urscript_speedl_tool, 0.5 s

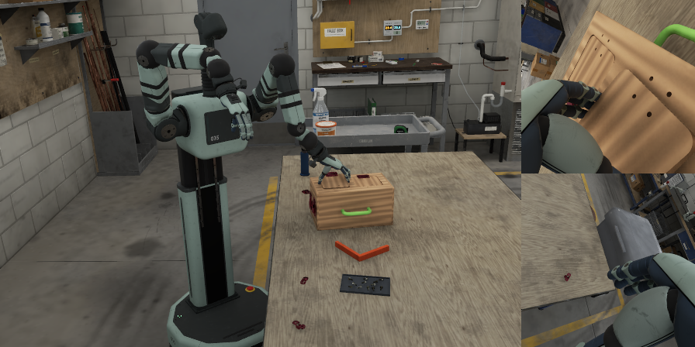R -78 419 1506, 0 100 0, 53 0 -85, 81, tips 13 -10 103, 18 89 104, 3 89 105, -11 90 102. L 245 731 1865, 0 99 16, -100 1 -6, 81, tips 12 14 101, 18 -94 101, 3 -95 101, -11 -94 100. Base. Camera 892, -2 34 94, 100 5 0

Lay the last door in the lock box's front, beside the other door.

speedl(in_tool([-0.001, 0.000, 0.000, 0.00, 0.00, 0.00]), a=5) # right
rq_move(0) # right
set_thumb([0.000, 0.000, 0.000]) # right
set_index([0.000, 0.000, 0.000]) # right
set_middle([0.000, 0.000, 0.000]) # right
set_ring([0.000, 0.000, 0.000]) # right
speedl(in_tool([-0.001, -0.002, 0.004, 0.01, -0.17, 0.00]), a=5) # left
rq_move(0) # left
set_thumb([0.000, 0.000, 0.000]) # left
set_index([0.002, 0.000, 0.001]) # left
set_middle([0.000, 0.000, 0.000]) # left
set_ring([0.000, 0.000, 0.000]) # left
set_base([0.000, 0.000, 0.000])
